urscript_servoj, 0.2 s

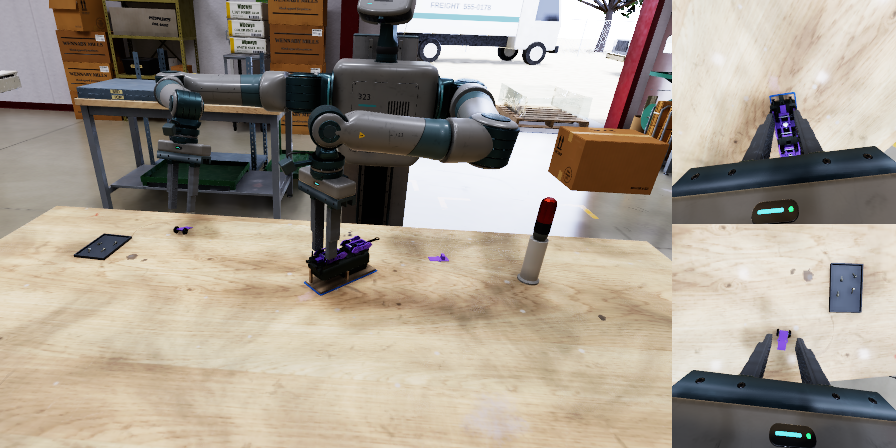R joints 98 103 -97 136 -103 80 47, 380 -524 73, 27 -6 -96, -21 -98 0, 44. L joints 88 -1 -83 79 87 -96 32, 592 -127 92, 0 0 -100, -74 -68 0, 36. Torso joints 575. Base. Camera 1369 -67 527, -90 -4 -44, -7 100 4
servoj([1.7027, 1.7937, -1.7004, 2.3764, -1.7966, 1.3953, 0.8124]) # right
rq_move(168) # right
servoj([1.5340, -0.0184, -1.4548, 1.3792, 1.5120, -1.6766, 0.5648]) # left
rq_move(184) # left
set_torso([0.575])
set_base([0.000, 0.000, 0.0000])

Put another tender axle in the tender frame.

servoj([1.6713, 1.7805, -1.7408, 2.3551, -1.8419, 1.3392, 0.8173]) # right
servoj([1.5342, -0.0199, -1.4550, 1.3759, 1.5127, -1.6774, 0.5631]) # left
rq_move(162) # left
set_base([0.000, 0.000, -0.0004])
